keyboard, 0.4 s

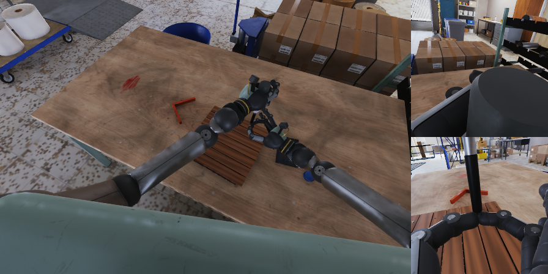R 185 611 435, -73 4 69, 69 0 73, 0, tips 0 -9 129, 23 78 145, 0 5 130, -23 85 142. L 236 444 488, 75 -4 66, 66 -4 -75, 0, tips 0 -3 137, 23 31 54, 0 16 78, -23 34 49. Base. Camera 767, 0 86 52, 100 0 0

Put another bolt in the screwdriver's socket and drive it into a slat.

L> a3 w3
